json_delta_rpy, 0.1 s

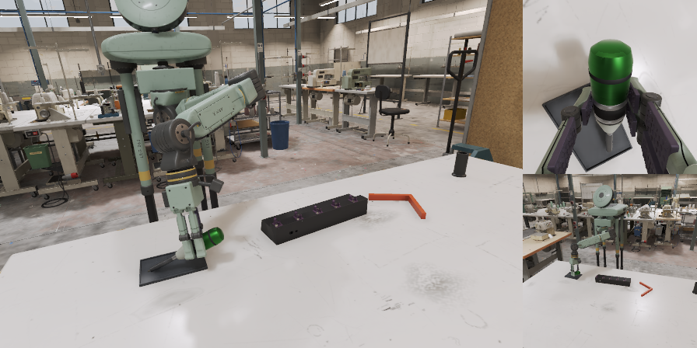R 810 -56 64, 24 4 -97, 88 -42 21, 37. Base. Camera 1391 -131 429, -87 36 -34, 40 92 -6

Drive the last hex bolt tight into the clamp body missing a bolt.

{"arm": {"grip": 0.17}}
